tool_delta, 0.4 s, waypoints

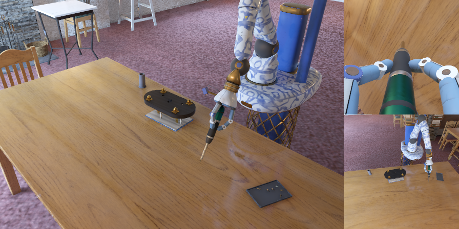R 173 716 1030, -36 84 -40, 61 54 59, 22, tips 0 -22 146, 17 9 145, -13 8 146. Base. Camera 933, 0 54 84, 100 0 0

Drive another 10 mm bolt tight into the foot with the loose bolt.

R567487473486505547485t502530482i467476472m530483474 B500500500
